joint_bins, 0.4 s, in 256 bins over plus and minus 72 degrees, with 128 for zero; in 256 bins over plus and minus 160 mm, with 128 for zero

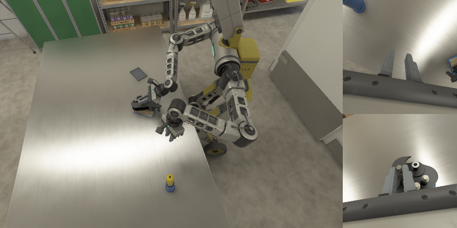R joints 87 -21 -104 68 -148 76 -83, 520 208 863, 84 12 -53, 13 -99 -1, 14. L joints 97 95 -81 113 -92 99 -130, 343 472 932, 15 10 -98, 55 -83 0, 23. Torso joints 304. Base. Camera 321 879 1743, 2 -55 -83, -100 -2 0

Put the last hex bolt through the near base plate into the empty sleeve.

127 128 127 127 127 127 129 0 128 128 128 128 128 128 128 54 128 128 128 128
